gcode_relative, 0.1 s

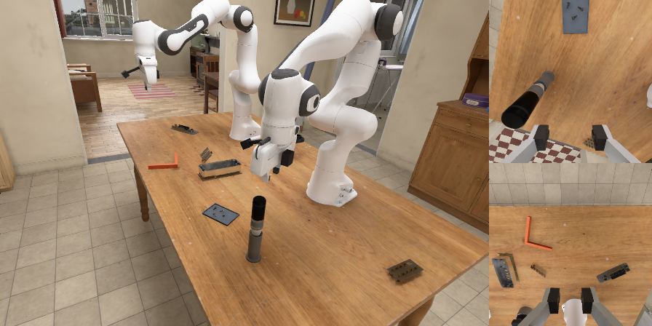R 600 -329 329, 0 0 -100, 0 -100 0, 24. L 440 473 248, 0 0 -100, -89 -45 0, 49. Camera 879 1028 630, -47 -76 -45, -87 50 6

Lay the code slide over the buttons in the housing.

T2 G91 G1 X-8.0 Y20.0 Z-2.3 A0.5 B-0.2 C1.6 S53.4
